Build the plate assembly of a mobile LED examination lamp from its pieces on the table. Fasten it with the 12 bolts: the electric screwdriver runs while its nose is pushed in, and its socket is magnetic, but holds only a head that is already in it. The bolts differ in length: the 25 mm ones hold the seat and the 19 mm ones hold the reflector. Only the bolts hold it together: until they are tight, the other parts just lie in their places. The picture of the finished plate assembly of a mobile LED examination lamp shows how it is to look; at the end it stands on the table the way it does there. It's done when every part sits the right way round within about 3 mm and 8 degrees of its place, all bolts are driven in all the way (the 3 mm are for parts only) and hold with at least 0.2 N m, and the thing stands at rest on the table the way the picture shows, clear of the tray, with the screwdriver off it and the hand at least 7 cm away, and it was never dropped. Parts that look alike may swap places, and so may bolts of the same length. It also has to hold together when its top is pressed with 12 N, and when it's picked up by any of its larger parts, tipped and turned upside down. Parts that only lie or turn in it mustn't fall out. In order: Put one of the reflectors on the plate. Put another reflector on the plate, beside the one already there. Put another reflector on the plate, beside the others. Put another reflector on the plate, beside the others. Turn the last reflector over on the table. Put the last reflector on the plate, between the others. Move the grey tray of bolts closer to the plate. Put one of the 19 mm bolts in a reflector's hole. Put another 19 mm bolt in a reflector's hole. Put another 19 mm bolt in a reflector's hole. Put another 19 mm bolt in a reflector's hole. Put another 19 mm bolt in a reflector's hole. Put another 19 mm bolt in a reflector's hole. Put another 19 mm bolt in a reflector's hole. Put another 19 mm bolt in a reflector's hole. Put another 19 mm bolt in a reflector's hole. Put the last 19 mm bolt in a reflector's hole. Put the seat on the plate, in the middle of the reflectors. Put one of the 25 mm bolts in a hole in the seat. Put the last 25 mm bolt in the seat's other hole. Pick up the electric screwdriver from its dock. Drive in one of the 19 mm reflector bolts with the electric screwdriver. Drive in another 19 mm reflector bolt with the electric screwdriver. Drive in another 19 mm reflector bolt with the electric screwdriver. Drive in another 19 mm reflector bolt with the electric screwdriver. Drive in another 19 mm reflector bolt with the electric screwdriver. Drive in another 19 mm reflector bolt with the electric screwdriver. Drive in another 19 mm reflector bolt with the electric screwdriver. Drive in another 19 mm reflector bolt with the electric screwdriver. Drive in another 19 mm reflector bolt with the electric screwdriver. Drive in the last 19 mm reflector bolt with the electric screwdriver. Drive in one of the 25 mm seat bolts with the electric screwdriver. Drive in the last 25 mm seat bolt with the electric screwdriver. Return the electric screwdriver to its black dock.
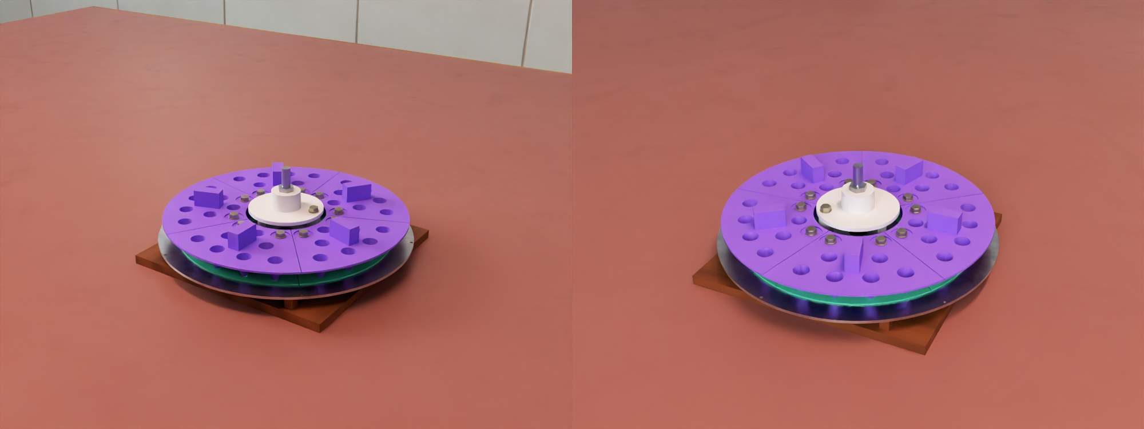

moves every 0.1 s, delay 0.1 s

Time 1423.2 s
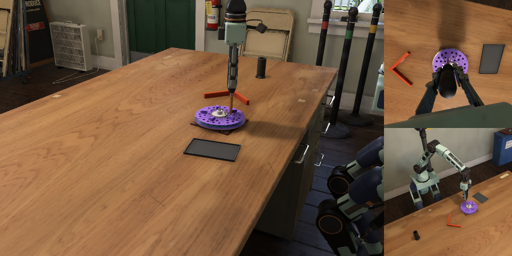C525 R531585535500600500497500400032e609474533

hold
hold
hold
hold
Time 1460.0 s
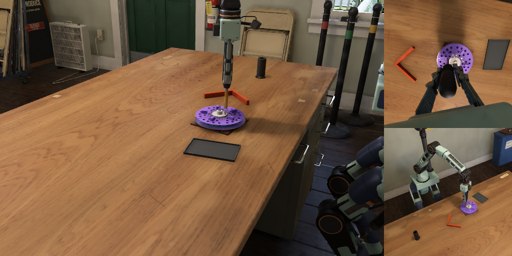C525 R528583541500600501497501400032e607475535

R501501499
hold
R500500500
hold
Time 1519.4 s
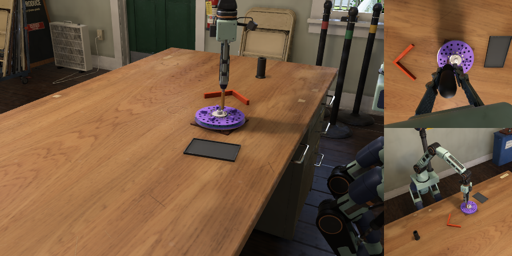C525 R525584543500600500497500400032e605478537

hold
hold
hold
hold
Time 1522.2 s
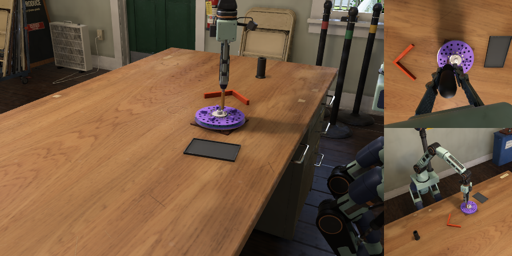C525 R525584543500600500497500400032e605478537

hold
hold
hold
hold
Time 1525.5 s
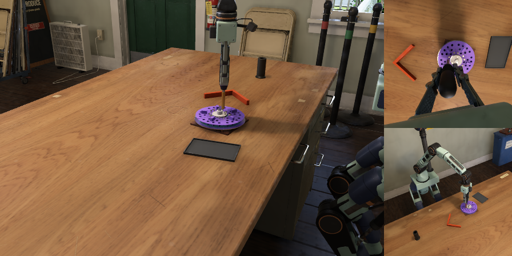C525 R525585543500600500497500400032e604478537

hold
hold
hold
R500502500
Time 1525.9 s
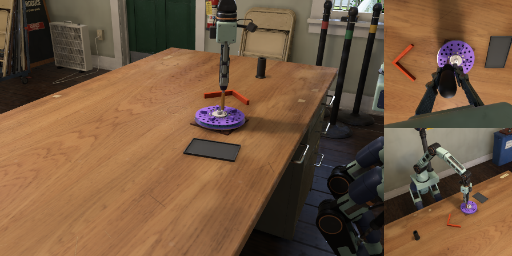C525 R525586543500600500497500400032e604478537

R500500500
R500499500
hold
hold
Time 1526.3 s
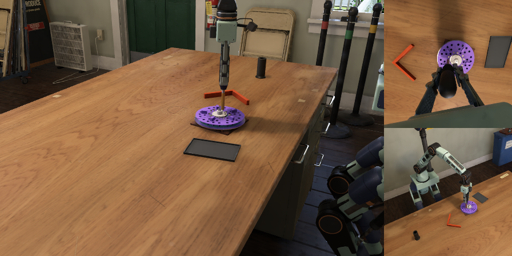C525 R525585543500600500497500400032e604478537

hold
hold
hold
hold
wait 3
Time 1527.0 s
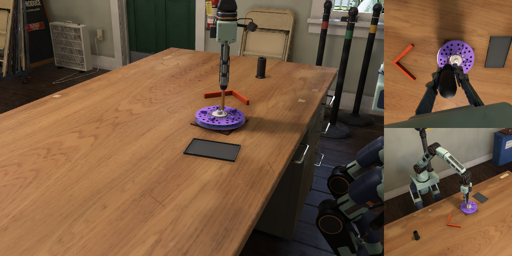C525 R525585543500600500497500400032e604478537

hold
hold
hold
hold
hold
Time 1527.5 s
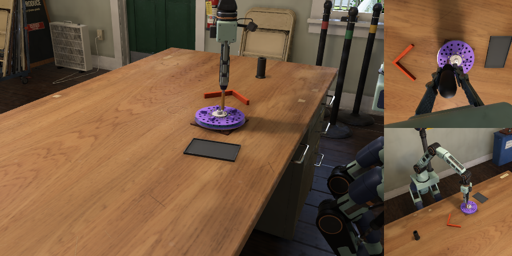C525 R525585543500600500497500400032e604478537

hold
hold
hold
hold
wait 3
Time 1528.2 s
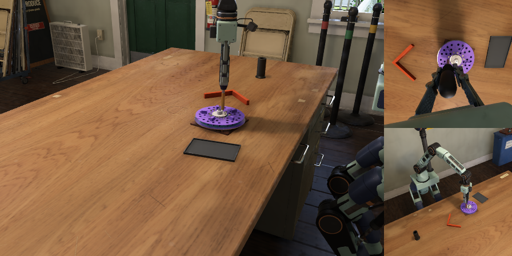C525 R525585543500600500497500400032e604478537

hold
hold
hold
hold
hold
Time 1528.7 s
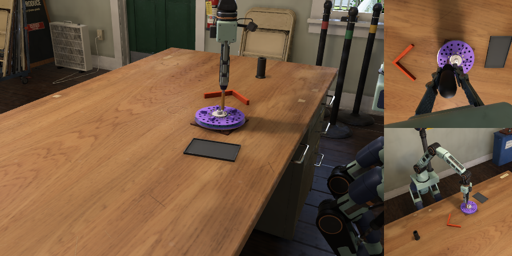C525 R525585543500600500497500400032e604478537

hold
hold
hold
hold
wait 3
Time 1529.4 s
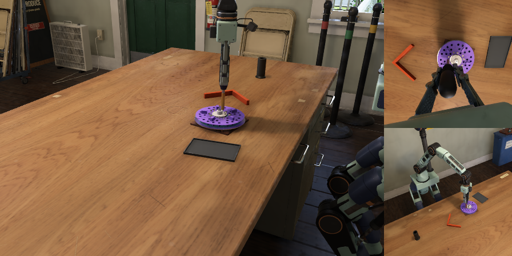C525 R525585543500600500497500400032e604478537

hold
hold
hold
hold
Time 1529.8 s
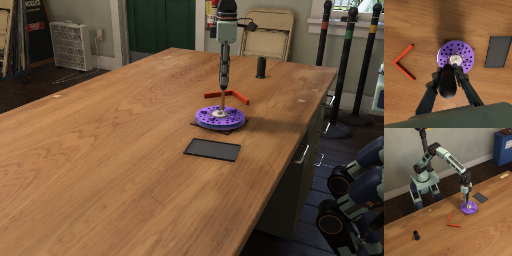C525 R525585543500600500497500400032e604478537

hold
hold
hold
hold
hold
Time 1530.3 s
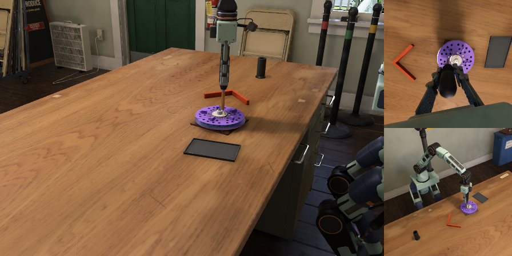C525 R525585543500600500497500400032e604478537

hold
hold
hold
hold
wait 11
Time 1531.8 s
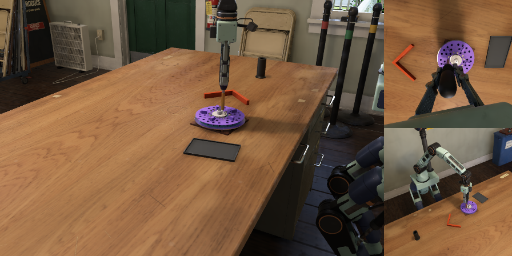C525 R525585543500600500497500400032e604478537

hold
hold
hold
hold
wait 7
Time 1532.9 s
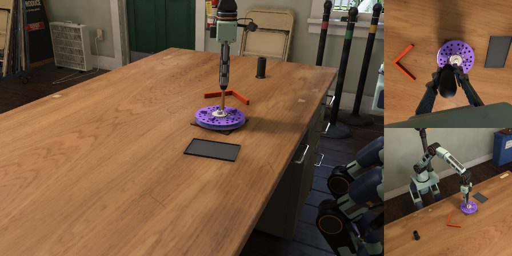C525 R525585543500600500497500400032e604478537

hold
hold
hold
hold
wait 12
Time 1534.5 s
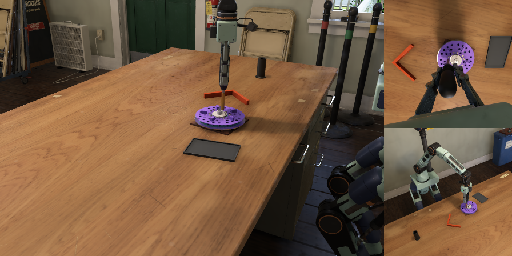C525 R525585543500600500497500400032e604478537

hold
hold
hold
hold
hold
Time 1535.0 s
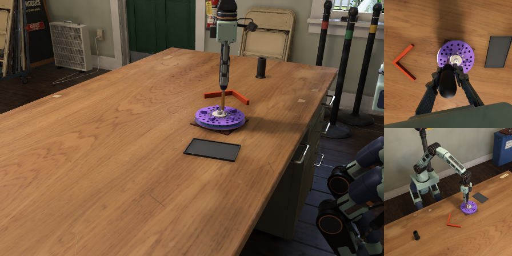C525 R525585543500600500497500400032e604478537

hold
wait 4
R500501500
R499502500
R499504500
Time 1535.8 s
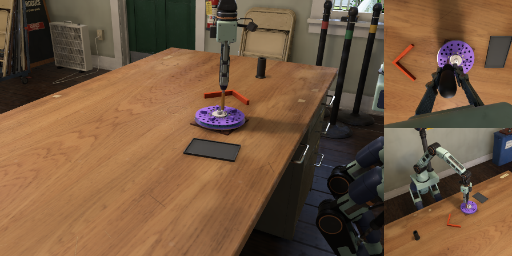C525 R525585543500600500497500400032e604478537

R500505500
R500505500
hold
hold
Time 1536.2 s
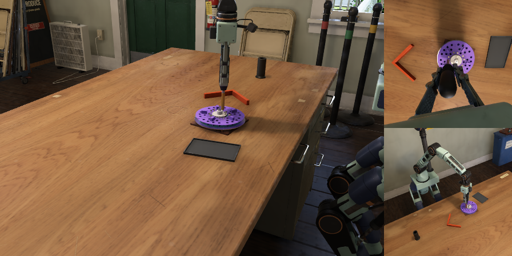C525 R525586543500600500497500400032e604478537

R500504500
hold
hold
R500504500
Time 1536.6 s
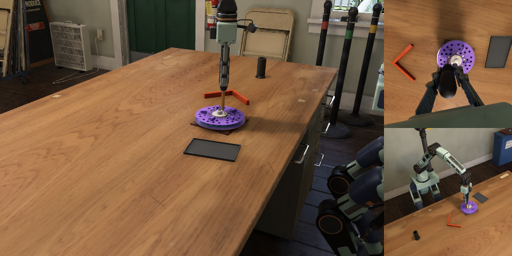C525 R525586543500600500497500400032e604478537

hold
hold
hold
R500504500
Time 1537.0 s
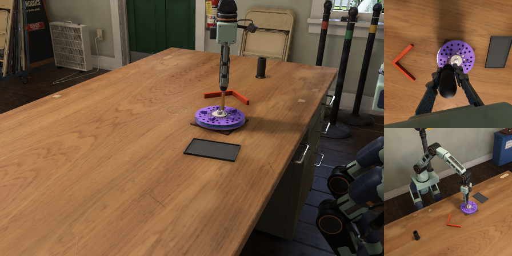C525 R525586543500600500497500400032e604478537

hold
hold
hold
R500504500
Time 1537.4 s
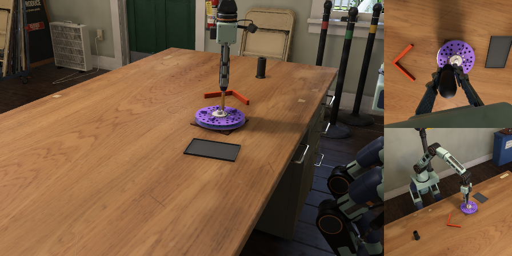C525 R525586543500600500497500400032e604478537

hold
hold
hold
R500504500
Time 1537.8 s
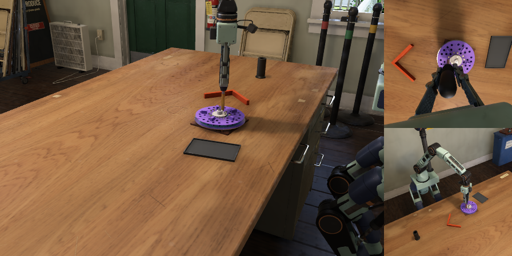C525 R525586543500600500497500400032e604478537

hold
hold
R500504500
hold
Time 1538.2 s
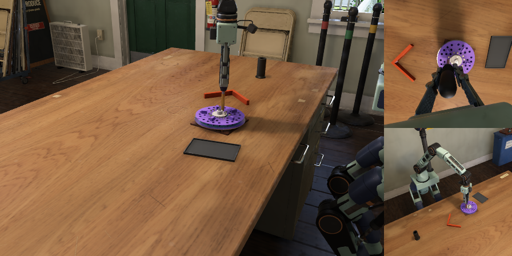C525 R525587543500600500497500400032e604478537

hold
hold
hold
hold
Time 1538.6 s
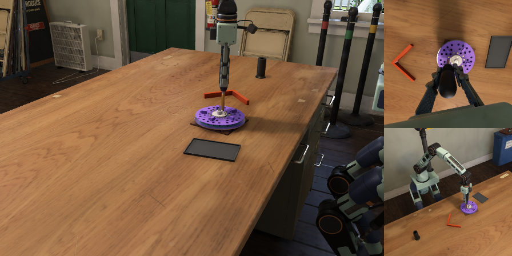C525 R525587543500600500497500400032e604478537

R500504500
hold
hold
hold
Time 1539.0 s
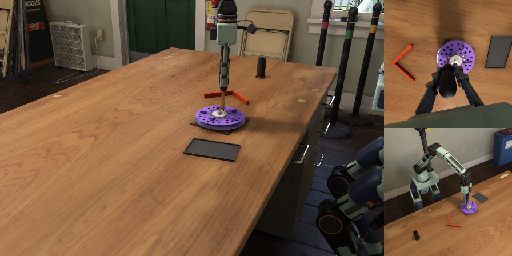C525 R525587543500600500497500400032e604478537

R500504500
hold
hold
hold
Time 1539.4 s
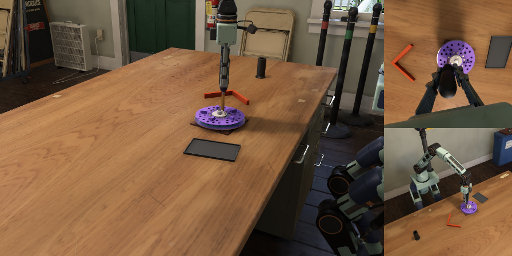C525 R525587543500600500497500400032e604478537

R500504500
hold
hold
hold
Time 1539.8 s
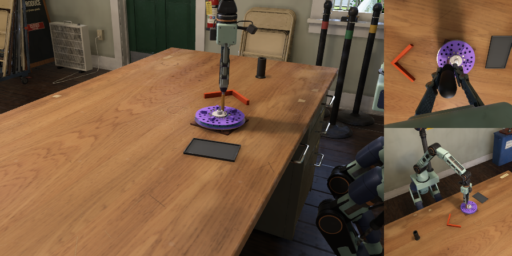C525 R525587543500600500497500400032e604478537

R500504500
hold
R500504500
R500504500
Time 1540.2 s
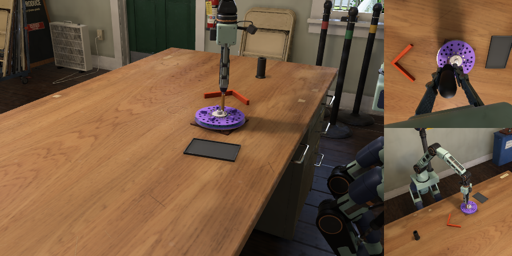C525 R525587543500600500497500400032e604478537

hold
hold
hold
hold
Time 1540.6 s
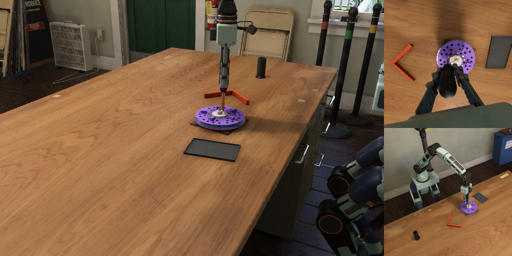C525 R525587543500600500497500400032e604478537

hold
hold
R500501500
R500499500
R500499500
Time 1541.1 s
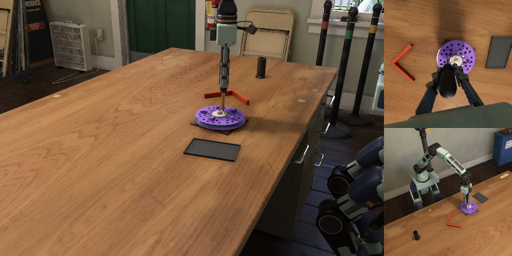C525 R525587543500600500497500400032e604478537

hold
hold
hold
hold
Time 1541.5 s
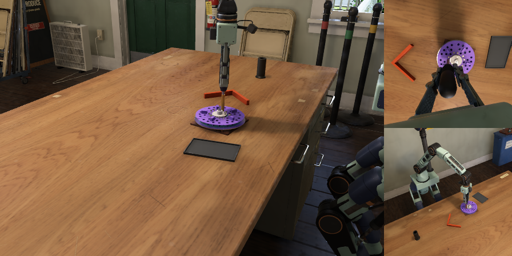C525 R525587543500600500497500400032e604478537

hold
hold
hold
hold
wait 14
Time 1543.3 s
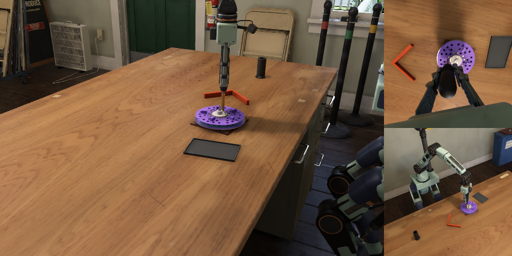C525 R525587543500600500497500400032e604478537

hold
hold
hold
hold
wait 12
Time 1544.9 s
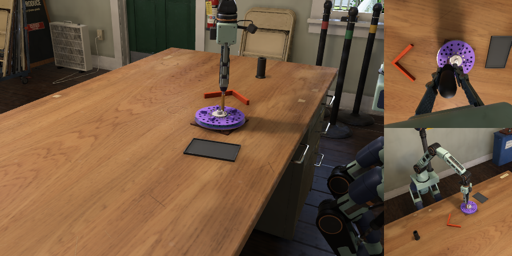C525 R525587543500600500497500400032e604478537

hold
hold
hold
hold
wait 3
